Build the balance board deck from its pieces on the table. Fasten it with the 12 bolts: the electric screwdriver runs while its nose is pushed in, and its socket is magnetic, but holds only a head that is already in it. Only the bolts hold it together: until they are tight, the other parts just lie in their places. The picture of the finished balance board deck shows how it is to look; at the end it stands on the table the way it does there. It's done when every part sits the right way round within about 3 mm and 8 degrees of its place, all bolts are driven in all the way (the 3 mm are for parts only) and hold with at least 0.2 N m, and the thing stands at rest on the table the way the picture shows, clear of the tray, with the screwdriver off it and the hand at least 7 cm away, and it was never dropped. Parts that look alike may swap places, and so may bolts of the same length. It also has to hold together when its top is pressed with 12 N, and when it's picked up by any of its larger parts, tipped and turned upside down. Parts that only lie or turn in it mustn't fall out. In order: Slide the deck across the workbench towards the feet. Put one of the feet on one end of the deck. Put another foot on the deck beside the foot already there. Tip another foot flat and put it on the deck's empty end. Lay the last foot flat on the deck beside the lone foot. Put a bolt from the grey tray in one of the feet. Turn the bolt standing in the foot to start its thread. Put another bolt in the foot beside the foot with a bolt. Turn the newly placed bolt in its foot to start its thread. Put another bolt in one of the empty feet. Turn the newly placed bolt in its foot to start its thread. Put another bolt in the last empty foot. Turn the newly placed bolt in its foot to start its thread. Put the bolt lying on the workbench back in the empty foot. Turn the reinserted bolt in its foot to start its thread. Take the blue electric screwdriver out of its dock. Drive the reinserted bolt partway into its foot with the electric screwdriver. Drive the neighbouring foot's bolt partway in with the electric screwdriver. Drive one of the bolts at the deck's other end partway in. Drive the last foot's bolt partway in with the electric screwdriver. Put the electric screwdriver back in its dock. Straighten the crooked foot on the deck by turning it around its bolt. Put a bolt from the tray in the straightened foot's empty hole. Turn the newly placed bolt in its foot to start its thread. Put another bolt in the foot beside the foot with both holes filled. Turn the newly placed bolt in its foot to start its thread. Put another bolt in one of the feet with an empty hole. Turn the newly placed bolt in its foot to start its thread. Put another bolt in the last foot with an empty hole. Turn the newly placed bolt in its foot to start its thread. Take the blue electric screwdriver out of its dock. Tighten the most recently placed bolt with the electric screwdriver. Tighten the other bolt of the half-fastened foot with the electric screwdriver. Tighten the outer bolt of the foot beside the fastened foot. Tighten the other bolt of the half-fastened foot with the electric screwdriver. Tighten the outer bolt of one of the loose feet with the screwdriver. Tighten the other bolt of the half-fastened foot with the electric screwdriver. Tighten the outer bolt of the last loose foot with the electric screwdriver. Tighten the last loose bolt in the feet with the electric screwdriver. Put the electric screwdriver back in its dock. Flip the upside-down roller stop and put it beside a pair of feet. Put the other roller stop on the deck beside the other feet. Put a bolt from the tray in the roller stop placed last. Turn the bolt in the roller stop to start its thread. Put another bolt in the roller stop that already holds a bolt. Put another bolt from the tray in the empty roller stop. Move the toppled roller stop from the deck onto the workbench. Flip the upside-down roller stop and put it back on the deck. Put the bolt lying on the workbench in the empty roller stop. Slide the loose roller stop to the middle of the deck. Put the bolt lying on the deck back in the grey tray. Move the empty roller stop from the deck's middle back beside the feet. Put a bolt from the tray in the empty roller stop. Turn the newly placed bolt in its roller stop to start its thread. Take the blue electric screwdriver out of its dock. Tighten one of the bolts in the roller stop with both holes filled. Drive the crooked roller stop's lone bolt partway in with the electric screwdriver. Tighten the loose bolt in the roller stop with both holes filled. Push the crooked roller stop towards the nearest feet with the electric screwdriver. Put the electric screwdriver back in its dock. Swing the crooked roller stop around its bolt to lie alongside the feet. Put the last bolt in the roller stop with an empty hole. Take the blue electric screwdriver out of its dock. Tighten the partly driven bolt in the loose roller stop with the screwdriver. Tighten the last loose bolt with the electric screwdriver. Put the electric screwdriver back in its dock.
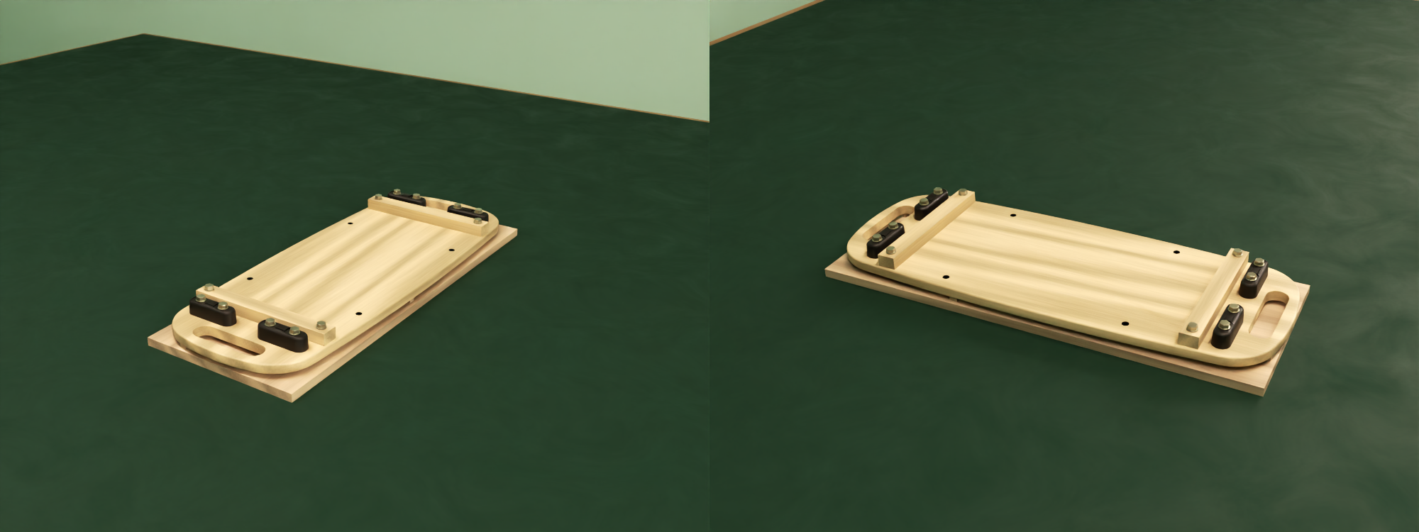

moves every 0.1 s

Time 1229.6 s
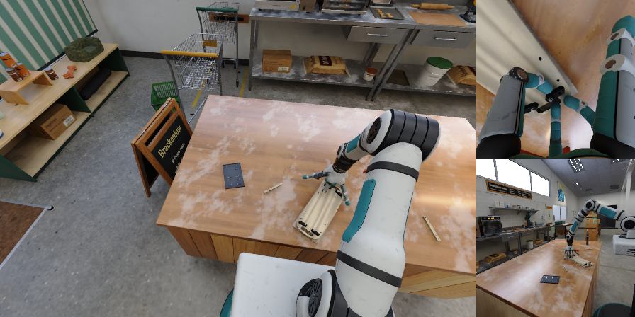C551 R609718382500600500564500576028t500478633i610464632m513518632r487518633l390464631e583575325

R500489499i503499497
R499486499
R500486499
R503484497
R505484494i503499497
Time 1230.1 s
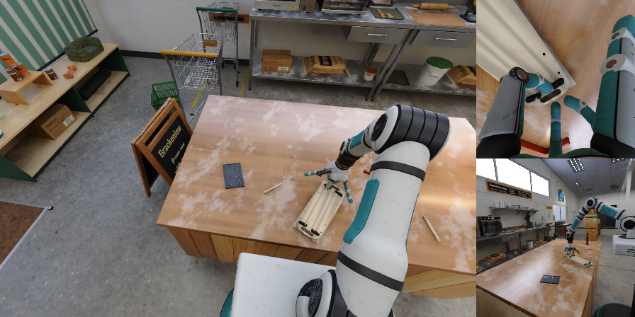C551 R610710382500600500565500576028t500478633i611464631m513518632r487518633l390464631e582570323

R505487494
R503492496
R501496498
hold
hold
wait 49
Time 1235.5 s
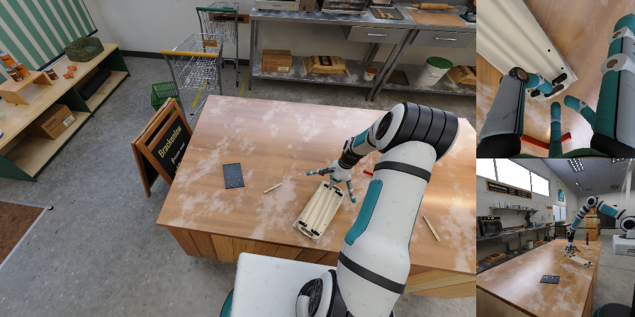C551 R611708380500600500564500576028t500478633i612464630m513518632r487518633l390464631e582567321

R493499500500501500500t500502500i501499499m499498500r502498500l498499498
R473499502500504500500t500505500m497496500r503496500
R453499505501508500500
R445499505500509500500t500501500i501500499m500499500r501499499
R446499505500509500500t500506496i499501501m497496497r504495496l500500499
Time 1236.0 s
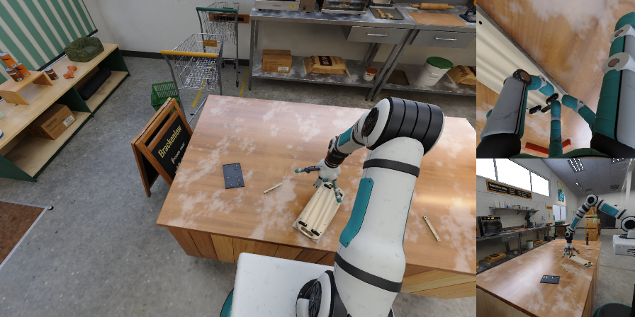C551 R594708382500600500572499570019t500482633i612463630m511515632r490515633l389464631e574565323

R447499505500509500500t500510493i496502504m494492494r506491493l503501502
R447499505500509501500t500512492i493502506m493491493r507490493l506502505
R447499506500509501500t500496503i497501503m501501502r498502502l501500501
R447499506500509501500t500492506i504499496l491497492
R446501505501509501500i505498495r496507505l490497491
